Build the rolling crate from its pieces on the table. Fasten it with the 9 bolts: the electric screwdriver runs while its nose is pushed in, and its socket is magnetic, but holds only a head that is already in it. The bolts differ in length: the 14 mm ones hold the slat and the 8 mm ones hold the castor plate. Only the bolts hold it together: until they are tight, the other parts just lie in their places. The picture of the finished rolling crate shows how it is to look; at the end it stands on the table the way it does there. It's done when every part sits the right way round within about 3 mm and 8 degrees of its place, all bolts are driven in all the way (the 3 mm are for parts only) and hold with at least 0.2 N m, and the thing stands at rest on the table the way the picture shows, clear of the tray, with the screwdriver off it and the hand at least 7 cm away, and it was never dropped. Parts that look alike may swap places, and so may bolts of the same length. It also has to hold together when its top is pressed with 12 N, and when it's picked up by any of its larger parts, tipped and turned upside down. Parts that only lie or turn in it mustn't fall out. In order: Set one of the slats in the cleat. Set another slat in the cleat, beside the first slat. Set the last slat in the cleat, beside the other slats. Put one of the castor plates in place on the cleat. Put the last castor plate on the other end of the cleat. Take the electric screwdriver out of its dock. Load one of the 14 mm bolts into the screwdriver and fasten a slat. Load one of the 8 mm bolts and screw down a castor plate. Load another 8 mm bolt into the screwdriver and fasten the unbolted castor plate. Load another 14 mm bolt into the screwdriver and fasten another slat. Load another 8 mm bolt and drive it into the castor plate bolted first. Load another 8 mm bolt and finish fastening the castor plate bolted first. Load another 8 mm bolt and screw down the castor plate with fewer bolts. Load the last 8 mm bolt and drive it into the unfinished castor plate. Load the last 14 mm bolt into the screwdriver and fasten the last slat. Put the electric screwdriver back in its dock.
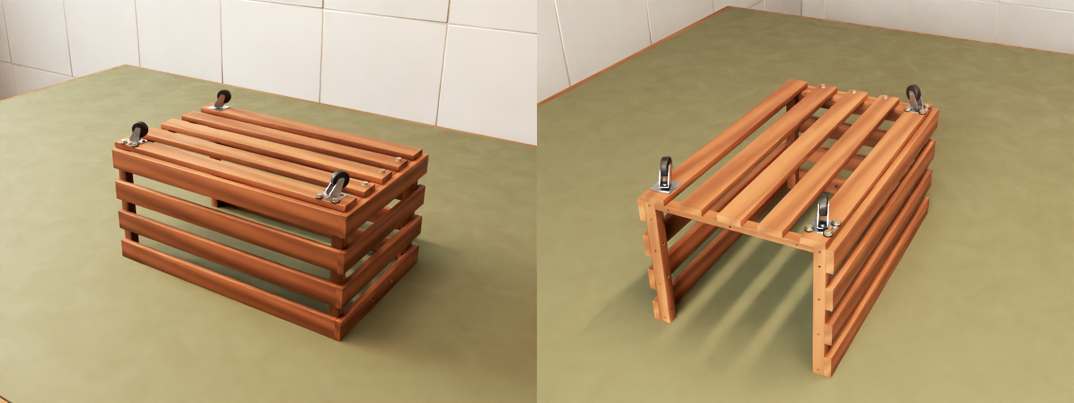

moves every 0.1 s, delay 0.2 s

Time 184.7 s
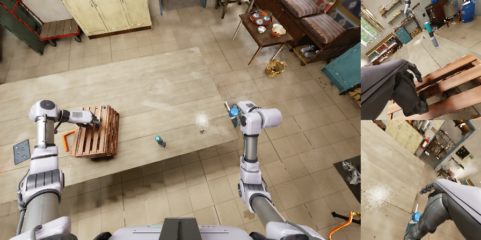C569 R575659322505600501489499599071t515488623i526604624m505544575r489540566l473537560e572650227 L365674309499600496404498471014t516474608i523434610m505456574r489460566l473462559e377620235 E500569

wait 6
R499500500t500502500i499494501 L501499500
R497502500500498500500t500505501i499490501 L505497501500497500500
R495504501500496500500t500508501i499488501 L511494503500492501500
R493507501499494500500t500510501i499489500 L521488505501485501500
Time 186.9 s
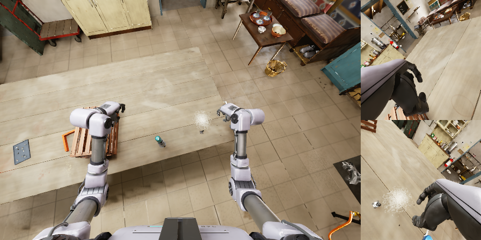C569 R559674324503600500446501584015t515525624i522566626m505544575r489540566l473537560e563651229 L411659320497600501483500401014t516474608i523434610m505456574r489460566l473462559e407646223 E500569

R485515501500489501500t502520493i499483492m500500497r500500497l500500497
R486516501500489501500t499489504i501518506m500500502r500500502l500500502 L500500500500500500500
R486516501500489500500l500500503
R486515502500490500500
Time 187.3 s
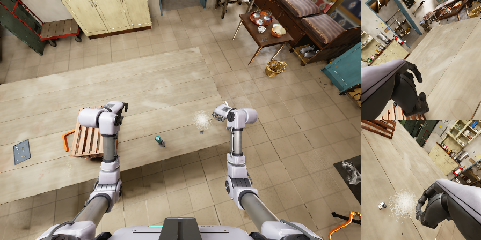C569 R552681324502600501432501574000t515539620i521548619m505544571r489540563l473538556e559651231 L414659321496600500490500401014t516474608i523434610m505456574r489460566l473462559e419649226 E500569

R485515501499490501500
R486516501499489501500i500502501
R487516501500489500500
R487516501500490500500
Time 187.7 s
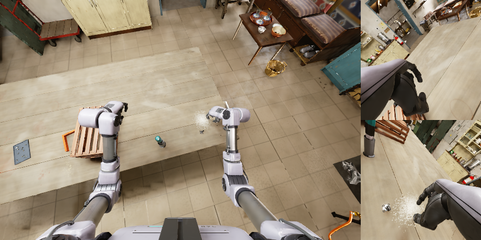C569 R546688325501600500421501562012t515528624i522565625m505544574r489540566l473538560e555650233 L414659321496600500490500401014t516474608i523434610m505456574r489460566l473462559e419649226 E500569

R487517501500490500500
R489514502500491500500
R491511501500492500500
R493508501500494501500
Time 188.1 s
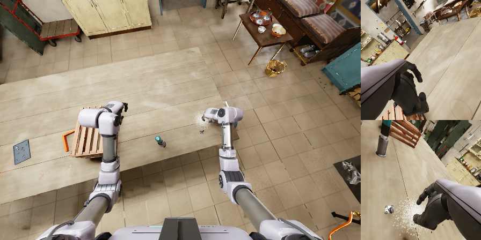C569 R540695325501600500413501549013t515527624i522566626m505544574r489540566l473538560e552649237 L414659321496600500490500401014t516474608i523434610m505456574r489460566l473462559e419649226 E500569

R495505501500497501500
hold
hold
hold
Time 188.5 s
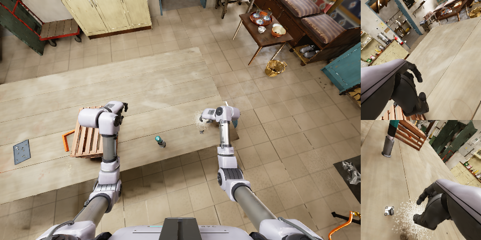C569 R538698326501600500409500542013t515527624i522566626m505544574r489540566l473538560e550648239 L414659321496600500490500401014t516474608i523434610m505456574r489460566l473462559e419649226 E500569

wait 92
R503500497500498499500
R508499492500496499500
R518496485500493499500
R527495478499489499500
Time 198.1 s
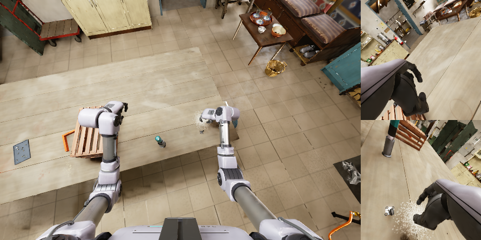C569 R538698325501600500409501541012t515527624i522566626m505544574r489540566l473538560e551648239 L414659321496600500490500401014t516474608i523434610m505456574r489460566l473462559e419649226 E500569

R533494473499487499500
R537493469499485498500
R538494466499483498500
R539494466499483498500
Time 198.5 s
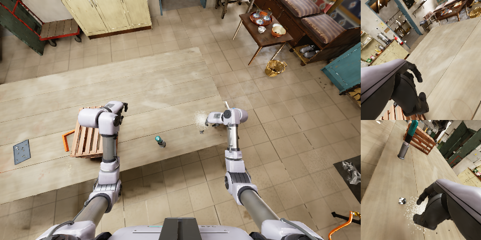C569 R548696317503600500404503528012t515527624i522566626m505544574r489540566l473538560e560650234 L414659321496600500490500401014t516474608i523434610m505456574r489460566l473462559e418649226 E500569

R539495465499483499500
R538496465499483499500
R538499465499483498500
R538502466499484498500
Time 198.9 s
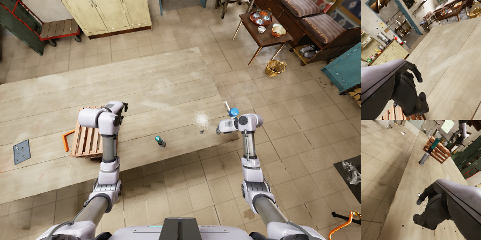C569 R565693302506600501400506503012t515527624i522566626m505544574r489540566l473538560e578648225 L414659321496600500490500401014t516474608i523434610m505456574r489460566l473462559e418649226 E500569

R538504466499484498500
R538505466499484498500
R539506466499483498500
R540506467499483498500
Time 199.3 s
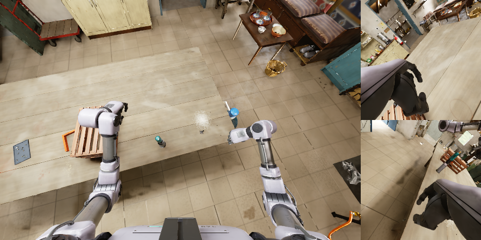C569 R581693288509600502403509479012t515527624i522566626m505544574r489540566l473538560e594642216 L414659321496600500490500401014t516474608i523434610m505456574r489460566l473462559e418649226 E500569

R536507469499485499500
R532508471500486499500
R525507478500489499500
R516505485499493499500
